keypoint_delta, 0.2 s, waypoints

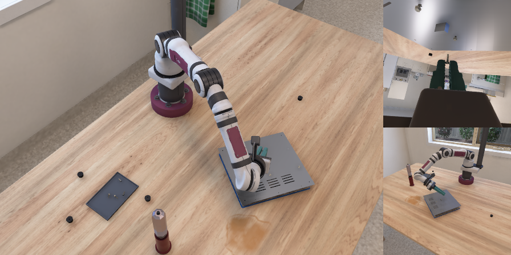R 244 896 638, 36 53 77, -93 13 35, 6. Camera 986, 1 77 63, 100 -1 0

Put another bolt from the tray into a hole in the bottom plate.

R545517512506480508518476507
